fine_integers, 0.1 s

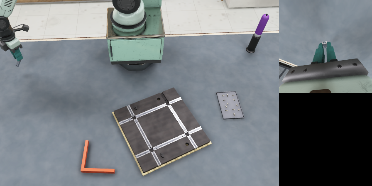R 55 -568 94, 1 0 -100, 69 73 0, 13. Camera 1001 -31 1071, -58 3 -81, 5 100 0
5499,-56834,9446,11623,29119,32,1341

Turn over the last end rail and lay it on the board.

5627,-55265,9833,12176,30490,1016,1059
